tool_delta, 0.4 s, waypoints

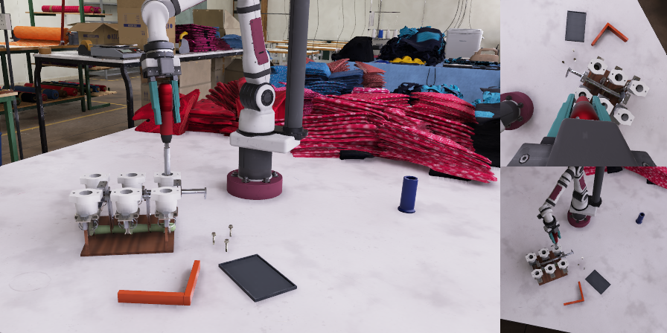R -187 223 1064, 13 97 -23, -86 0 -51, 35. Camera 495, 1 30 95, 100 -3 0

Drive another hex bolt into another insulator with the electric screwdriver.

R497500510500500500490
